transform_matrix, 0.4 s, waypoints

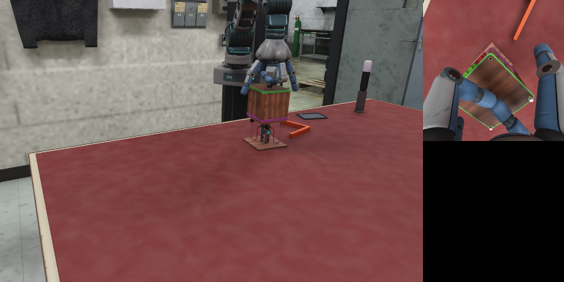R 667 233 953, 0 0 -100, 79 62 0, 0, tips 0 -8 126, 97 0 156, 0 8 127, -98 0 155. Base. Camera 1744 328 1169, -90 -25 -36, -27 96 2
matrix: -0.617 0.787 -0.001 0.667 0.787 0.617 0.003 0.233 0.003 0.001 -1.000 0.953; gripper: 0.000; thumb: 0.000 -0.008 0.126; index: 0.097 0.000 0.156; middle: 0.000 0.008 0.127; ring: -0.098 0.000 0.155
base: 0.000 0.000 0.000

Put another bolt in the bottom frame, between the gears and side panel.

gripper: 0.011; thumb: 0.000 -0.015 0.127; index: 0.115 0.000 0.146; middle: 0.000 0.015 0.128; ring: -0.118 0.000 0.143
